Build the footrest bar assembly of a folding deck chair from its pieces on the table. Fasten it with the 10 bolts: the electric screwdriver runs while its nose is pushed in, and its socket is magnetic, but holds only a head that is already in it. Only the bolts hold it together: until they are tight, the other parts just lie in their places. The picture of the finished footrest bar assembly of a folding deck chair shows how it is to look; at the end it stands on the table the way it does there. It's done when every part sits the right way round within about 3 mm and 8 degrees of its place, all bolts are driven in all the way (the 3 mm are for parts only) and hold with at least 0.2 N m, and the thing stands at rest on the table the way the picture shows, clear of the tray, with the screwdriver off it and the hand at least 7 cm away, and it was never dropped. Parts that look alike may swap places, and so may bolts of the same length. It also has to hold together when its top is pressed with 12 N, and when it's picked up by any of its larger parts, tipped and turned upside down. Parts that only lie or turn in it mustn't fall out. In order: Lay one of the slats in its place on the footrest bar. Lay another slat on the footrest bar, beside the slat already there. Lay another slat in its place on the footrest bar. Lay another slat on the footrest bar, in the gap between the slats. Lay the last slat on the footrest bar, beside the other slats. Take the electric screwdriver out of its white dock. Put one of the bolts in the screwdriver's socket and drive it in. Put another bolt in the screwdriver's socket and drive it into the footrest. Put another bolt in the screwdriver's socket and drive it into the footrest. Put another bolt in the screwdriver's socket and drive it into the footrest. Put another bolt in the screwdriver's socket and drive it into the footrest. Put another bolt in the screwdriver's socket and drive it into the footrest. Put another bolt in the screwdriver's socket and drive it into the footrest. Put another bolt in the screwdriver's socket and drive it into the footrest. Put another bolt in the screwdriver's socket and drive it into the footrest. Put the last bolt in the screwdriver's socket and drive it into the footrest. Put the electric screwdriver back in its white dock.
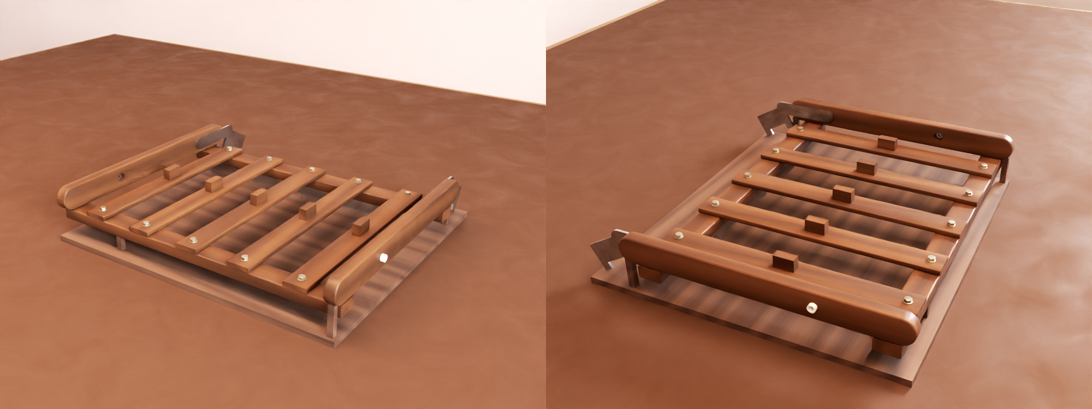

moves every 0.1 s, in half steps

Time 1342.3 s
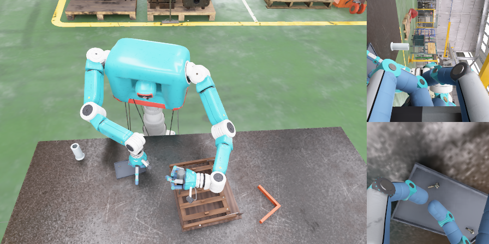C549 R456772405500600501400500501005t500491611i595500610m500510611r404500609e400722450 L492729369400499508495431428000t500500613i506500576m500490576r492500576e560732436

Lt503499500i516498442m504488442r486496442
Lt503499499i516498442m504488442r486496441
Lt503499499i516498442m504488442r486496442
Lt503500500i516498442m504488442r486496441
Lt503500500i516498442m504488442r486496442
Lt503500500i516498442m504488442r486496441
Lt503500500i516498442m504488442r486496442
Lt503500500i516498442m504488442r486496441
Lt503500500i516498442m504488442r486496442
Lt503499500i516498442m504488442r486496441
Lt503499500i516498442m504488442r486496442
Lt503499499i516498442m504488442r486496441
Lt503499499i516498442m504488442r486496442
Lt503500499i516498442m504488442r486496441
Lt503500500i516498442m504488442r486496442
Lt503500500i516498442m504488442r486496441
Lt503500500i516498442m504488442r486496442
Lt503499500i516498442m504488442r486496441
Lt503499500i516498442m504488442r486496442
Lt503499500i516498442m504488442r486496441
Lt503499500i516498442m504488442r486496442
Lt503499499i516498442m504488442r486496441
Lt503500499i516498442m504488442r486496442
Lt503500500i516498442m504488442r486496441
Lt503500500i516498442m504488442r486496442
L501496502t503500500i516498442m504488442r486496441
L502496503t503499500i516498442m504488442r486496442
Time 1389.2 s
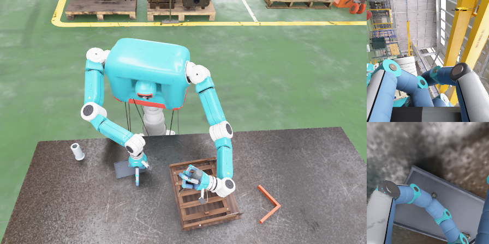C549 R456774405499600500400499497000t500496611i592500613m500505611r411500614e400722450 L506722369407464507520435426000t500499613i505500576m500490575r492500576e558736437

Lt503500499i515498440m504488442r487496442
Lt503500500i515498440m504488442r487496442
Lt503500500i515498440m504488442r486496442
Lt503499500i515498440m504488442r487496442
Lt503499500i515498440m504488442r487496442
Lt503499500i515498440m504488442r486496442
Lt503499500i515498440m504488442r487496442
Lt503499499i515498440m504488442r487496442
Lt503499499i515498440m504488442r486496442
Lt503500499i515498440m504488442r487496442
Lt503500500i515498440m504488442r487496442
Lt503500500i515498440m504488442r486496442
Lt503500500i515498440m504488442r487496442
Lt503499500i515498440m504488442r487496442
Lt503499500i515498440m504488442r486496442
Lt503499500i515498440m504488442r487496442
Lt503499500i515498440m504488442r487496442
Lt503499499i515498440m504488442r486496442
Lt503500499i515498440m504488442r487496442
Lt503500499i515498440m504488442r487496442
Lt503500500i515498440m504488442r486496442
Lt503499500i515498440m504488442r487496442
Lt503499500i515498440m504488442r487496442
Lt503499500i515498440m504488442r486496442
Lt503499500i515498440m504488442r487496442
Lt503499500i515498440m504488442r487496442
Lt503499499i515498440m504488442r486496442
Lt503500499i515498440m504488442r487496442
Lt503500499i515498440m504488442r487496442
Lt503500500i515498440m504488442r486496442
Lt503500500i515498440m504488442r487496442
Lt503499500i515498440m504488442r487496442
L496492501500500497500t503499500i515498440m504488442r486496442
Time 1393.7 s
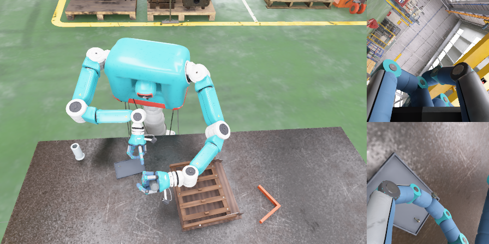C549 R454756407496573432411467469000t500496611i592500613m500505611r411500614e384716448 L463722355404494474525503403000t500500613i505500576m500490575r492500575e551729431

R507490458492498503500m500491494r503500502e511486495 L444526483529484497500t503499500i516498442m504488443r486496442
R508494463t500506496i498500501m500490493r501500501 L461518490520490498500t503499499i515498440m504488443r487496442
R508496470t500507495i498500501m500490492 L476508497512494499500t503500499i515498442m504488443r487496442
R505496479t500507494i498500501m500489491r501500500 L490502502506496498500t503500500i515498440m504488443r487496442
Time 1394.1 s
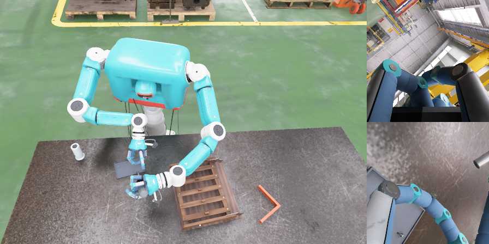C549 R456755398496571430412464470000t500496611i589500614m500504611r412500616e387714448 L454727352406499466533518407000t500499613i505500576m500490575r492500575e546728429

R501494487t500506495i496500503m500491493r499500499 Lt503500500i515498440m504488443r486496442
Rt500503498i496500503m500495496 L501494502t503499500i515498442m504488443r487496442
Ri498500501r500500499 Lt503499500i516498442m504488443r487496442
Ri501500499r500500499 Lt503499500i516498442m504488443r487496442
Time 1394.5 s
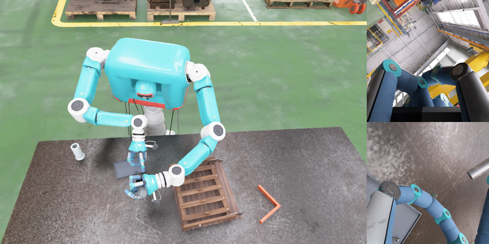C549 R456755396496571430412464470000t500497611i586500617m500504611r413500615e387714447 L453727352406500465534519408000t500499613i505500576m500490575r492500575e546728429

R501498502 Lt503499500i515498440m504488443r486496442
Rr498500499 Lt503499499i515498442m504488443r487496442
Ri502500499 Lt503500499i515498440m504488443r487496442
Lt503500499i515498440m504488443r487496442
L500496503502500499500t503500500i516498442m504488443r486496442
Lt503500500i516498442m504488443r487496442
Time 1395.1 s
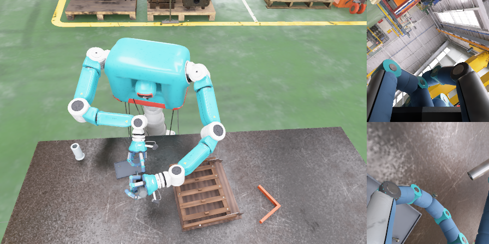C549 R456755396496571430412465470000t500497611i589500615m500504611r411500615e387714447 L453727352406500465534519408000t500500613i505500576m500490575r492500575e546728429

Ri501500499 Lt503499500i516498442m504488443r487496442
L501494502t503499500i515498440m504488443r487496442
Lt503499500i515498442m504488443r486496442
Ri499500500 Lt503499500i515498440m504488443r487496442
Ri499500500 Lt503499499i515498440m504488443r487496442
Lt503499499i516498442m504488443r487496442
Lt503500500i516498442m504488443r486496442
Lt503500500i515498440m504488443r487496442
Lt503500500i515498442m504488443r487496442
Lt503500500i515498440m504488443r487496442
Lt503500500i515498440m504488443r486496442
Lt503500500i516498442m504488443r487496442
Lt503499500i516498442m504488443r487496442
Lt503499500i515498440m504488443r487496442
Lt503499499i515498442m504488443r486496442
Lt503499499i515498440m504488443r487496442
Lt503500499i515498440m504488443r487496442
Lt503500500i516498442m504488443r487496442
Lt503500500i516498442m504488443r486496442
Lt503499500i515498440m504488443r487496442
Lt503499500i515498442m504488443r487496442
Lt503499500i515498440m504488443r486496442
Lt503499500i516498442m504488443r487496442
Lt503499499i515498440m504488443r487496442
Lt503500499i515498440m504488443r486496442
Lt503500500i516498442m504488443r487496442
Lt503500500i516498442m504488443r486496442
Lt503499500i515498440m504488443r487496442
Lt503499500i516498442m504488443r486496442
Lt503499500i515498440m504488443r487496442
Lt503499500i516498442m504488443r486496442
Lt503500499i515498440m504488443r487496442
Lt503500499i516498442m504488443r486496442
Lt503500499i515498440m504488443r487496442
Lt503500500i516498442m504488443r487496442
Lt503499500i515498440m504488443r486496442
Lt503499500i516498442m504488443r487496442
Lt503499500i515498440m504488443r487496442
Lt503499500i516498442m504488443r486496442
Lt503499500i515498440m504488443r487496442
Lt503499499i516498442m504488443r487496442
Lt503499499i515498440m504488443r486496442
Lt503500499i516498442m504488443r487496442
Lt503500500i515498440m504488443r487496442
Lt503500500i516498442m504488443r486496442
Lt503500500i515498440m504488443r487496442
Lt503499500i516498442m504488443r487496442
Lt503499500i515497440m504488443r487496442
Lt503499500i516498442m504488443r486496442
Lt503499500i515497440m504488443r487496442
Lt503499499i516498442m504488443r487496442
Lt503500499i515497440m504488443r487496442
Lt503500499i516498442m504488443r486496442
Lt503500500i515497440m504488443r487496442
Lt503500500i516498442m504488443r487496442
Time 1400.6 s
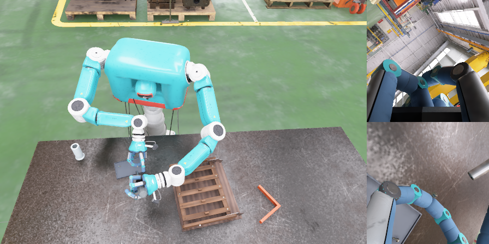C549 R456755396496571430412465470000t500497611i588500614m500504611r412500615e387714447 L453727352406500465534519408000t500499613i505500576m500490575r492500575e546728429

Rm500494496 Lt503499500i515497440m504488443r487496442
Lt503499500i516498442m504488443r486496442
Lt503499500i515497440m504488443r487496442
Lt503499500i516498442m504488443r487496442
Lt503499500i515497440m504488443r487496442
Lt503499499i516498442m504488443r486496442
Lt503500499i515497440m504488443r487496442
Lt503500499i516498442m504488443r487496442
Lt503500500i515497440m504488443r487496442
Lt503500500i516498442m504488443r486496442
Lt503499500i515497440m504488443r487496442
Lt503499500i516498442m504488443r487496442
Lt503499500i515497440m504488443r487496442
Lt503499500i516498442m504488443r486496442
Lt503499500i515497440m504488443r487496442
R499494498500498497500 Lt503499499i516498442m504488443r487496442
R499488488503494493500 Lt503500499i515497440m504488443r487496442
R499484481503492490500 Lt503500499i516498442m504488443r486496442
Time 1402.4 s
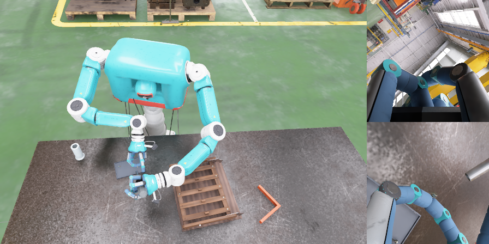C549 R456754395499572430411467467000t500497611i588500614m500504611r412500615e386714447 L453727352406500465534519408000t500499613i505500576m500490575r492500575e546728429

R500484478504492488500 Lt503500500i515497440m504488443r487496442
R502484479505492489500 Lt503500500i516498442m504488443r487496442
R501484480501496494500 Lt503499500i515497440m504488443r487496442
R500484483e499488496 Lt503499500i516498442m504488443r486496442
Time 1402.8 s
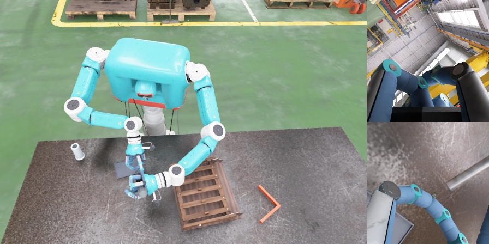C549 R456752390507573432411474462000t500497611i588500614m500504611r412500615e383713448 L453727352406500465534519408000t500500613i505500576m500490575r492500575e546728429

R502488489 Lt503499500i515497440m504488443r487496442
R503492493 Lt503499500i516498442m504488443r487496442
R503490498 Lt503499500i515497440m504488443r487496442
R502492499 Lt503499499i516498442m504488443r486496442
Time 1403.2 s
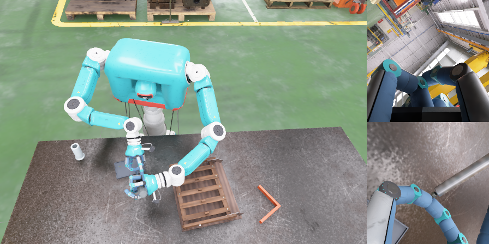C549 R457750387507573432411474462000t500497611i588500614m500504611r412500615e384711447 L453727352406500465534519408000t500499613i505500576m500490575r492500575e547728429

R500496497 Lt503500499i515497440m504488443r487496442
Lt503500499i516498442m504488443r487496442
R499498498 Lt503500500i515497440m504488443r487496442
R499498498 Lt503500500i516498442m504488443r486496442
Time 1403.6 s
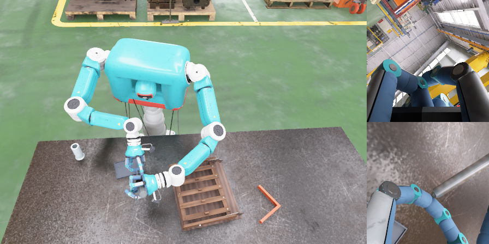C549 R457750387507573432411474462000t500497611i588500614m500504611r412500615e384711447 L453727352406500465534519408000t500500613i505500576m500490575r492500575e546728429

R500496500502502499500 Lt503499500i515497440m504488443r487496442
R501494502503504498500 Lt503499500i516498442m504488443r487496442
R504494502502504496500 Lt503499500i515497440m504488443r487496442
R504492502500504497500 Lt503499500i516498442m504488443r486496442
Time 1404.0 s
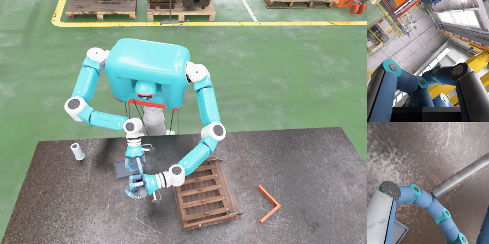C549 R457750387507574433410476464000t500496611i588500614m500504611r412500615e385711447 L453727352406500466534519408000t500499613i505500576m500490575r492500575e546728429

Lt503499500i515497440m504488443r487496442
Lt503499499i516498442m504488443r487496442
R501496502500500500500 Lt503500499i515497440m504488443r487496442
Lt503500499i516498442m504488443r486496442
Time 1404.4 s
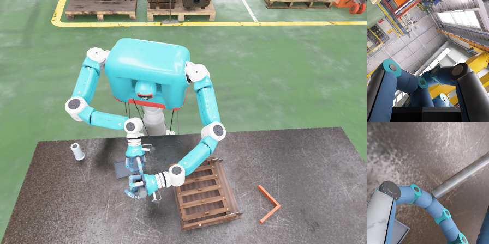C549 R457750387506574433409476465000t500496611i588500614m500504611r412500615e386711447 L453727352406500466534520408000t500499613i505500576m500490575r492500575e546727429

Lt503500500i515497440m504488443r487496442
Lt503499500i516498442m504488443r487496442
Lt503499500i515497440m504488443r487496442
Lt503499500i516498442m504488443r486496442
Lt503499500i515497440m504488443r487496442
Lt503499500i516498442m504488443r487496442
Lt503499499i515497440m504488443r487496442
Lt503500499i516498442m504488443r486496442
Lt503500499i515497440m504488443r487496442
Lt503500500i516498442m504488443r487496442
Lt503499500i515497440m504488443r487496442
Lt503499500i516498442m504488443r486496442
Lt503499500i515497440m504488443r487496442
Lt503499500i516498442m504488443r487496442
Lt503499499i515497440m504488443r487496442
Lt503499499i516498442m504488443r486496442
Lt503499499i515497440m504488443r487496442
Lt503500500i516498442m504488443r487496442
Lt503500500i515497440m504488443r487496442
Lt503500500i516498442m504488443r487496442
Lt503500500i515497440m504488443r486496442
Lt503499500i516498442m504488443r487496442
Lt503499500i515497440m504488443r487496442
Lt503499500i516498442m504488443r487496442
Lt503499499i515497440m504488443r487496442
Lt503499499i516498442m504488443r487496442
Lt503500499i515497440m504488443r486496442
Lt503500500i516498442m504488443r487496442
Lt503500500i515497440m504488443r487496442
Lt503499500i516498442m504488443r487496442
Lt503499500i515497440m504488443r487496442
Lt503499500i516498442m504488443r487496442
Lt503499500i515497440m504488443r487496442
Lt503499499i516498442m504488443r487496442
Lt503499499i515497440m504488443r487496442
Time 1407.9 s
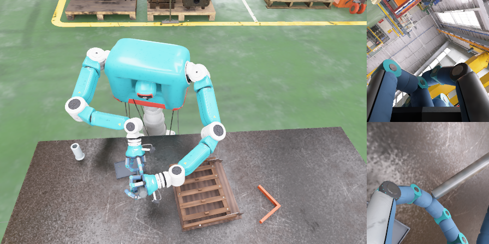C549 R457750387507574433409476465000t500496611i588500614m500504611r412500615e386711447 L453727352406500466534520408000t500500613i505500576m500490575r492500575e546727429

Rm500494495 Lt503500499i516498442m504488443r487496442
Lt503500500i515497440m504488443r487496442
Lt503500500i516498442m504488443r487496442
Lt503499500i515497440m504488443r487496442
Lt503499500i516498442m504488443r487496442
Lt503499500i515497440m504488443r487496442
Lt503499500i516498442m504488443r487496442
Lt503499499i515497440m504488443r487496442
Lt503499499i516498442m504488443r487496442
Lt503500499i515497440m504488443r487496442
Lt503500500i516498442m504488443r487496442
Lt503500500i515497440m504488443r487496442
Lt503499500i516498442m504488443r487496442
Lt503499500i515497440m504488443r487496442
Lt503499500i516498442m504488443r487496442
Lt503499500i515497440m504488443r487496442
Lt503499499i516498442m504488443r487496442
Lt503499499i515497440m504488443r487496442
Lt503499499i516498442m504488443r487496442
Lt503500500i515497440m504488443r487496442
Lt503500500i516498442m504488443r487496442
Lt503500500i515497440m504488443r487496442
Lt503500500i516498442m504488443r487496442
Lt503499500i515497440m504488443r487496442
Lt503499500i516498442m504488443r487496442
Lt503499500i515497440m504488443r487496442
Lt503499499i516498442m504488443r487496442
Lt503499499i515497440m504488443r487496442
Lt503500499i516498442m504488443r487496442
Lt503500500i515497440m504488443r487496442
Lt503500500i516498442m504488443r487496442
Lt503499500i515497440m504488443r487496442
Lt503499500i516498442m504488443r487496442
Lt503499500i515497440m504488443r487496442
Lt503499499i516498442m504488443r487496442
Lt503499499i515497440m504488443r486496442
Lt503499499i516498442m504488443r486496442
Lt503500500i515497440m504488443r487496442
Lt503500500i516498442m504488443r487496442
Lt503500500i515497440m504488443r487496442
Lt503499500i516498442m504488443r487496442
Lt503499500i515497440m504488443r487496442
Lt503499500i516498442m504488443r486496442
Lt503499499i515497440m504488443r487496442
Lt503499499i516498442m504488443r487496442
Lt503499499i515497440m504488443r487496442
Lt503500500i516498442m504488443r487496442
Lt503500500i515497440m504488443r487496442
Lt503500500i516498442m504488443r486496442
Lt503500500i515497440m504488443r487496442
Lt503499500i516498442m504488443r487496442
Lt503499500i515497440m504488443r487496442
Lt503499500i516498442m504488443r487496442
Lt503499499i515497440m504488443r487496442
Lt503499499i516498442m504488443r487496442
Lt503499499i515497440m504488443r487496442
Lt503500500i516498442m504488443r487496442
Lt503500500i515497440m504488443r487496442
Lt503500500i516498442m504488443r487496442
Lt503499500i515497440m504488443r487496442
Lt503499500i516498442m504488443r487496442
Lt503499500i515497440m504488443r487496442
Lt503499499i516498442m504488443r487496442
Lt503499499i515497440m504488443r487496442
Lt503500499i516498442m504488443r487496442
Lt503500500i515497440m504488443r487496442
Lt503500500i516498442m504488443r487496442
Lt503499500i515497440m504488443r487496442
Lt503499500i516498442m504488443r487496442
Rt500503498 Lt503499500i515497440m504488443r487496442
Lt503499500i516498442m504488443r487496442
Lt503499499i515497440m504488443r487496442
Lt503499499i516498442m504488443r487496442
Lt503499499i515497440m504488443r487496442
Lt503500500i516498442m504488443r487496442
Lt503500500i515497440m504488443r487496442
Lt503500500i516498442m504488443r487496442
Lt503500500i515497440m504488443r487496442
Lt503499500i516498442m504488443r487496442
Lt503499500i515497440m504488443r487496442
Lt503499500i516498442m504488443r487496442
Lt503499499i515497440m504488443r487496442
Lt503499499i516498442m504488443r487496442
Lt503499499i515497440m504488443r487496442
Lt503500500i516498442m504488443r487496442
Lt503500500i515497440m504488443r487496442
Lt503500500i516498442m504488443r487496442
Lt503499500i515497440m504488443r487496442
Lt503499500i516498442m504488443r487496442
Lt503499500i515497440m504488443r487496442
Lt503499499i516498442m504488443r487496442
Lt503499499i515497440m504488443r487496442
Lt503500499i516498442m504488443r487496442
Lt503500500i515497440m504488443r487496442
Lt503500500i516498442m504488443r487496442
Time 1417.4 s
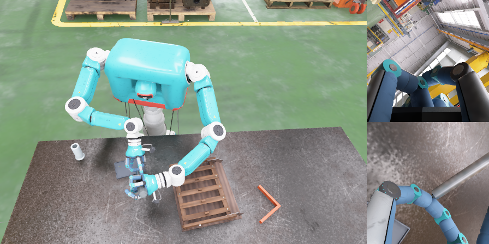C549 R457750387507574433409476465000t500496611i588500614m500504611r412500615e386711447 L453727352406500466534520408000t500500613i505500576m500490575r492500575e546727429

Lt503499500i515497440m504488443r487496442
Lt503499500i516498442m504488443r487496442
R501498502 Lt503499500i515497440m504488443r487496442
Rt500501499m500497498 Lt503499499i516498442m504488443r487496442
Rt500499500m500501500 Lt503499499i515497440m504488443r487496442
Rt500498500m500502500 Lt503499499i516498442m504488443r487496442
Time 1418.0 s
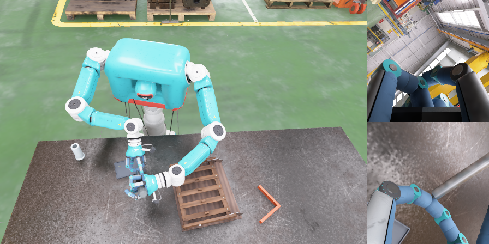C549 R457750386507574433409476465000t500496611i588500614m500504611r412500615e386711447 L453727352406500466534519408000t500499613i505500576m500490575r492500575e546728429

Rt500497500m500504500 Lt503500500i515497440m504488443r487496442
Rt500496500m500504500 Lt503500500i516498442m504488443r487496442
Rt500496500i503500498m500504500r497500498 Lt503500500i515497440m504488443r487496442
Ri505500497r495500496 Lt503499500i516498442m504488443r487496442
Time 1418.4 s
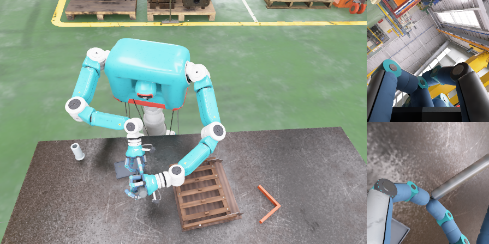C549 R457750386507574433409476465003t500492611i589500614m500508611r411500614e386711447 L453727352406500465534519408000t500500613i505500576m500490575r492500575e546728429

R500496503i506500496r494500495 Lt503499500i515497440m504488443r487496442
R499496506i505500497r495500496 L502494499t503499500i516498442m504488443r487496442
R498498511 L502490496t503499499i515497440m504488443r487496442
R495498521501498502500i501500499 L509482491495500496500t503499499i516498442m504488443r487496442
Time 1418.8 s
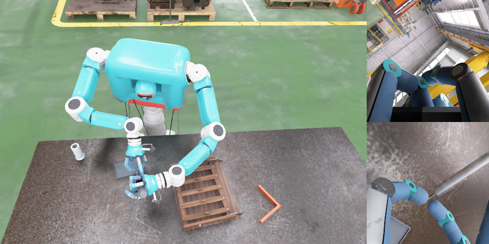C549 R457750387507574433409476465005t500491611i595500609m500509611r405500609e385712447 L454727351406500465534519408000t500499613i505500576m500490575r492500575e546727429

R493496532501496504500i501500499r499500499 L518474487489500491500t503499499i515497440m504488443r487496442
R490494534502488510500 L529468489477500484500t503500500i516498442m504488443r487496442
R487492534504478519500e477478499 L537466494465500478500t503500500i515497440m504488443r487496442
R485490528505464531500 L544466503456502472500t503500500i516498442m504488443r487496442
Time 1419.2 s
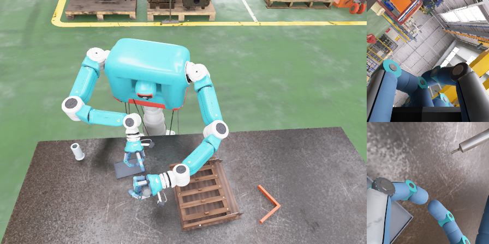C549 R455749394507576435415470456006t500491611i595500610m500510611r404500609e381710447 L459721349406504465535500406000t500499613i505500576m500490575r492500575e550723428

R487490519508452539500i502500498 L550470512447502466500t503500500i515497440m504488443r487496442
R488492514508444543500 L555482515443504464500t503499500i516498442m504488443r487496442
R486492512508438546500e489450498 L555496515445506463500t503499500i515497440m504488443r487496442
R484494509509436548500 L554510514445508463500t503499500i516498442m504488443r487496442
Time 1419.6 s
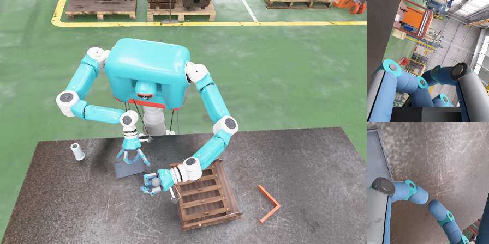C549 R452748397506581442453451426006t500491611i595500610m500510611r404500608e378700446 L471719351408514464526454415000t500499613i505500576m500490575r492500575e561718430

R484494509509434545500 L551522513443510464500t503499499i515497440m504488443r487496442
R485498510510434542500 L545534512450510467500t503499499i516498442m504488443r487496442
R485498510510432542500 L540532511458508471500t503500499i515497440m504488443r487496442
R486498512510430539500 L532524511468506479500t503500500i516498442m504488443r487496442
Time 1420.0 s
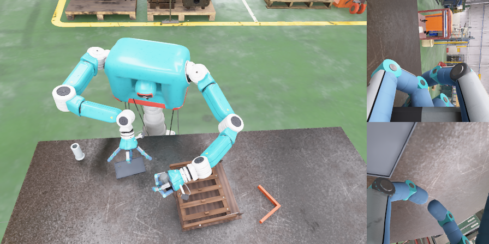C549 R448748399505587451512451414006t500491611i594500610m500510611r404500608e377692446 L481726354410523463505421439000t500499613i505500576m500490575r492500575e568720435

R486500512509430538500 L523514508480504485500t503500500i515497440m504488443r487496442
R482504510511430536500 L512506506491504491500t503499500i516498442m504488443r487496442
R481506508510428535500e497478502 L502498503498502497500t503499500i515497440m504488443r487496442
R484506509510428532500 Lt503499500i516498442m504488443r487496442
